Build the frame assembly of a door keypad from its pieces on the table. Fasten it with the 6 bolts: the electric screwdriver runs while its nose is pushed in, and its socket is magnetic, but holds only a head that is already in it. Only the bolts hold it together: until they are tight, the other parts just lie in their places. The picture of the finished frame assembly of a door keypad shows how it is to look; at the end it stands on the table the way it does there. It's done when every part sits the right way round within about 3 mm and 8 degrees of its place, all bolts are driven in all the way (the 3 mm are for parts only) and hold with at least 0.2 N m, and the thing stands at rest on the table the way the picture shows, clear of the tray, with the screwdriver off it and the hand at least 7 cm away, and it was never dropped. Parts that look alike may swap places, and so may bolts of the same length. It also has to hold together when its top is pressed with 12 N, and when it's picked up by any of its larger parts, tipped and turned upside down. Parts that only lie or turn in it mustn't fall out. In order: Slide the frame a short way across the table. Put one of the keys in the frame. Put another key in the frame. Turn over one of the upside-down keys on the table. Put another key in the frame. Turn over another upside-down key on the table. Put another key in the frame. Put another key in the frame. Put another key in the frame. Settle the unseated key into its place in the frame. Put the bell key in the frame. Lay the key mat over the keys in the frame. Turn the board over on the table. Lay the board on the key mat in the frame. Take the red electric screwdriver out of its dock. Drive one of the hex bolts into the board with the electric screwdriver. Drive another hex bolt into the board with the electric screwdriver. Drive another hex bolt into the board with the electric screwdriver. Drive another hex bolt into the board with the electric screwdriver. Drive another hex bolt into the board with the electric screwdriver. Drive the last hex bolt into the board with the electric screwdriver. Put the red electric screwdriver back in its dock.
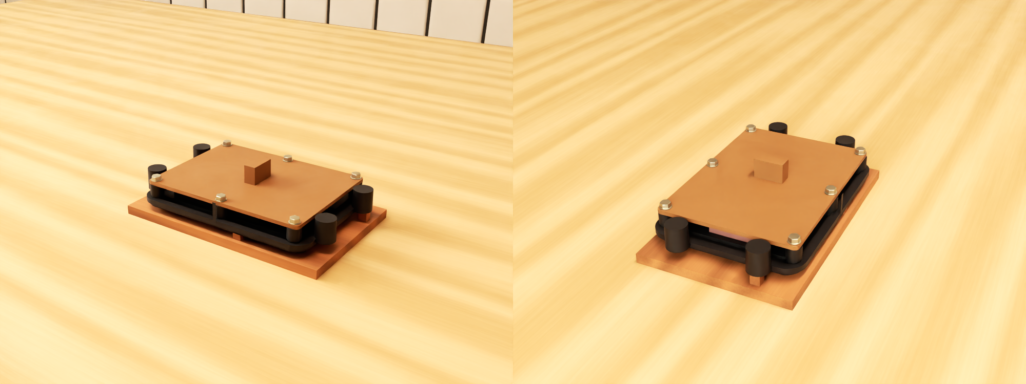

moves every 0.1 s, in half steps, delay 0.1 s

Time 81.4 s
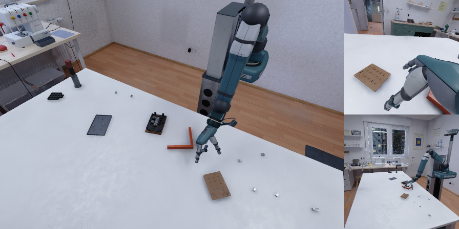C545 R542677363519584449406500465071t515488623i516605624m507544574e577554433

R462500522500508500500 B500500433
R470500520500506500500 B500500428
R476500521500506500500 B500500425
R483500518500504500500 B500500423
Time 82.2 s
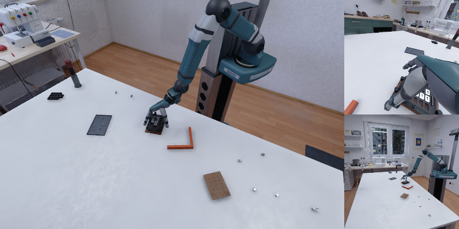C545 R482677412492584447401500516071t515488623i516605624m507544574e549555455

R512500484500496500500 B500500444
R515500474500494500500 B500500453
R518500467500492500500 B500500463
R520500461500492500500 B500500474
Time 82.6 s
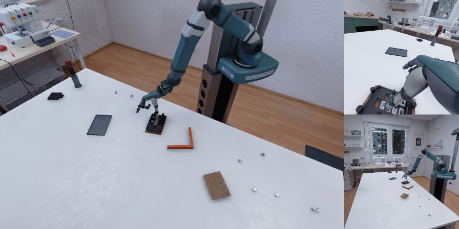C545 R471677431484584448405500530071t515488623i516605624m507544574e543554464

R523498458500490500500 B500500486
R524498454500490500500
R522500457500492500500
R516500468500494500500
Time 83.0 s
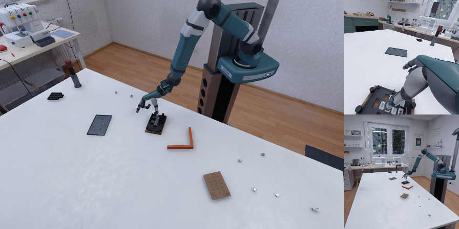C545 R472677429485584448404500528071t515488623i516605624m507544574e543554462

R509500482500496500500
hold
R503500495
hold
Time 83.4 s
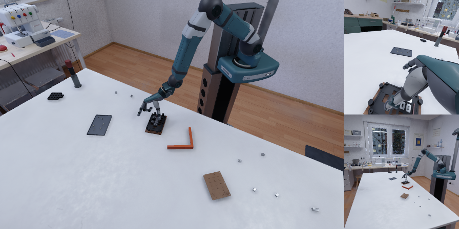C545 R475677424487584448403500525071t515488623i516605624m507544574e543554460

hold
R499500502
hold
R501500498
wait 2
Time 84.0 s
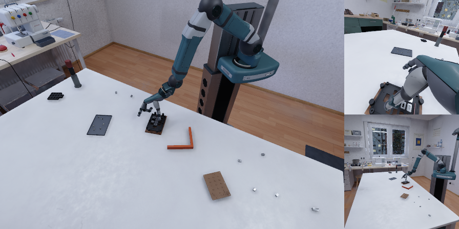C545 R475677423487584448403500525071t515488623i516605624m507544574e544554460

E503500
E520500
E550500
E585500
E612500
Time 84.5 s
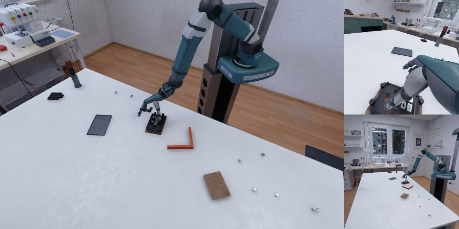C545 R475677424487584448403500525071t515488623i516605624m507544574e544554460

E624500
E618500
E596500
E560500
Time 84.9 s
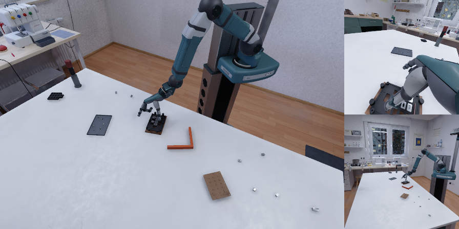C545 R475677424487584448403500525071t515488623i516605624m507544574e544554460

hold
hold
hold
hold
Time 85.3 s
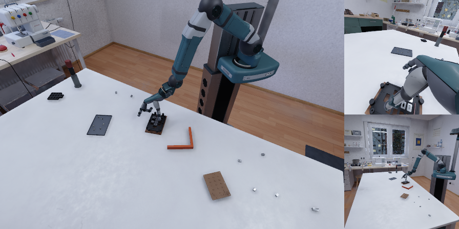C545 R475677424487584448403500525071t515488623i516605624m507544574e544554460

hold
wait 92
R510504505
R532512513502498499500
R544516517504496501500
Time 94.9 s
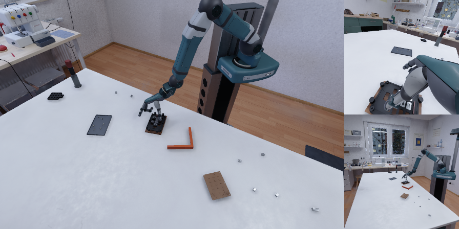C545 R477678424487584448403500525071t515488623i516605624m507544574e544554460

R544516517504496501500
R531512511
R514506504
hold
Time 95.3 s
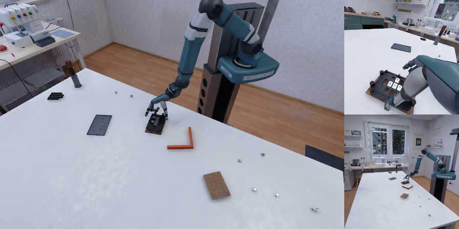C545 R484681428488585450403499523071t515488623i516605624m507544574e544553460

hold
R500500500
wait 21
R500502500
R500512500
R500522500502500499500
R500526500
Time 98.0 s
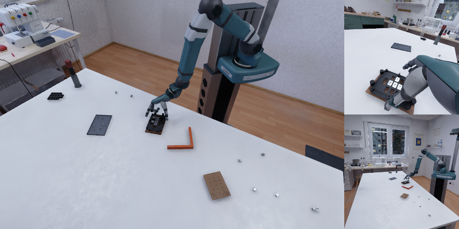C545 R485682428488586450403500523071t515488623i516605624m507544574e543554460

R502526499
R502522499500500500500
R500518500
R500510500
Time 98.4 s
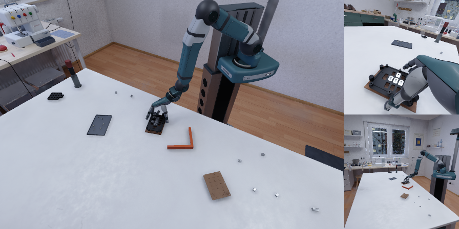C545 R485687427489586450403500522071t515488623i516605624m507544574e541559459

R500504500
hold
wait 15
Rt500511502i500490502
hold
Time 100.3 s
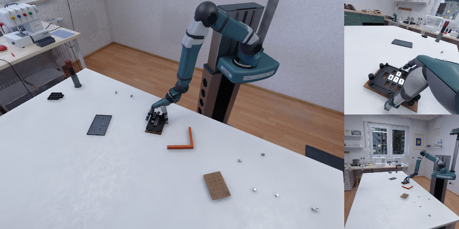C545 R485689427489586450403500522071t515488623i516605624m507544574e540560458

Ri500492501
Rt500505500i499500500
Rt500505501i500495501
Rt500512502i500487502m500500497
Rt500519502i501479502
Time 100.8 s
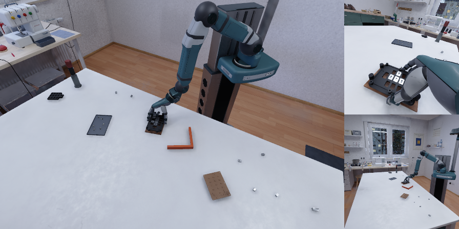C545 R485689427489586450403500522058t515497624i515597625m507544574e540560458

Rm500500497
Rm500500497
Rm500500497
Rm500500497
Rm500500497
Rm500500497
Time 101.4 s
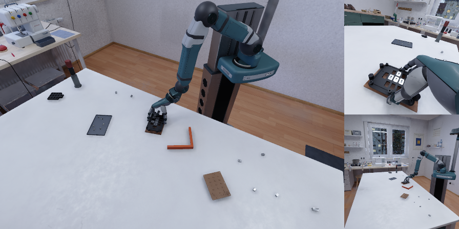C545 R485689427489586450403500522057t515498625i515596626m507544568e540560458

Rm500500497
Rm500500497
hold
Rm500501498
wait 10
Rt501518501
hold
hold
hold
hold
hold
hold
hold
R501500504502498499500
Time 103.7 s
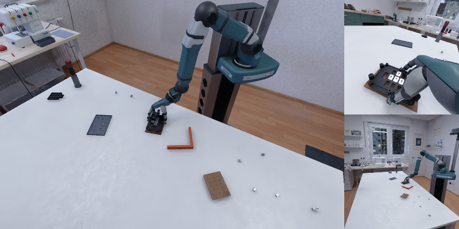C545 R485689427489586450403500522057t515498625i515596626m507545563e540560458

R504500513508496499500
R507498523513492500500t500518501
R509498529517490501500t499518501i500480501
R510498530517488501500
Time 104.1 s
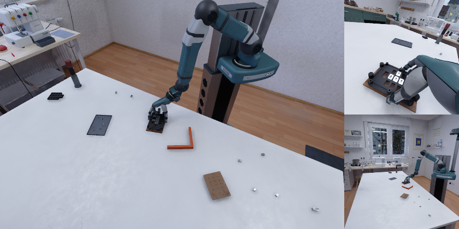C545 R486689431491589456402499518057t516498625i515596626m507545563e540559460

R511498532519488500500
R509498533519488500500t498519501
R509498533518488498500
R511498532518488498500
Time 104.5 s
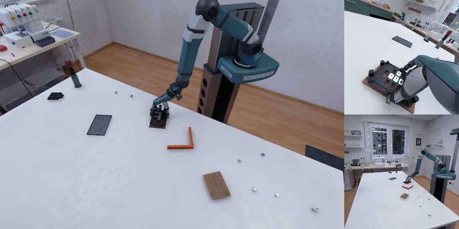C545 R488689438495594467400497509057t517498625i515595626m507545563e541556463

R511498532516486499500
R510500530516486499500t498519501
R508500531516488499500i502481502
R508498531516488499500t497519501
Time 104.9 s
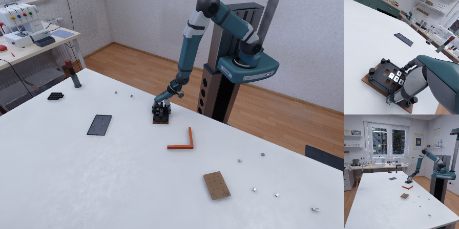C545 R490689446498598479400498499057t516498625i515595626m507545563e542553466

R509498527514488498500
R507500521510492499500
R504500513506496500500
Rt500518501
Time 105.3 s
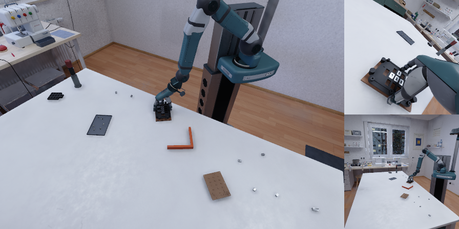C545 R492689451501599488400499491057t514498625i516596626m507545563e542552469

Rt501518501i500480501
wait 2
Ri500481501
Rt502519501
Rt502518501i500482501
Rt501508501i500492501
Rt499500500i500501500
Rt499498500i500502500
Rt500496500i500504500
Rt501492499i500507499m500499503
Ri500507498m500499506
